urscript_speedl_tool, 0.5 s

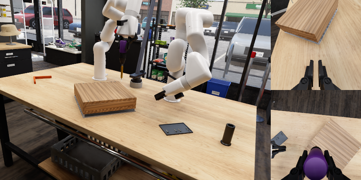R -49 142 1065, -16 91 -37, -91 1 42, 36. L 166 383 989, -70 64 32, 58 25 77, 10. Camera 522, 3 34 94, 100 -9 0

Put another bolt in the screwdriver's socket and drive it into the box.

speedl(in_tool([0.132, 0.090, 0.110, -0.11, 0.01, 0.25]), a=5) # right
rq_move(252) # right
speedl(in_tool([-0.178, -0.035, -0.098, -0.34, -0.80, 0.42]), a=5) # left
rq_move(232) # left
